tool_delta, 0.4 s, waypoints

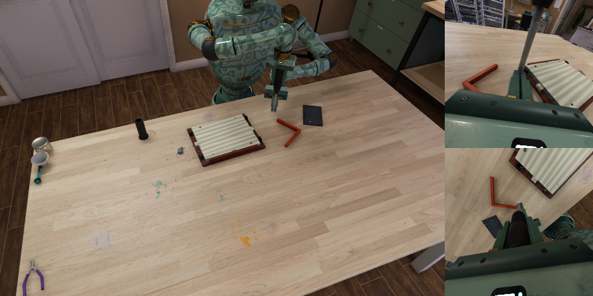R 229 758 1066, 0 100 1, -95 0 32, 33. L 231 923 1078, -19 25 -95, -98 0 20, 2. Base. Camera 1030, -1 74 67, 100 1 0

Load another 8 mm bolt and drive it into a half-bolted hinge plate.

R500501500500500500467 L500500500500500500515 B500500500
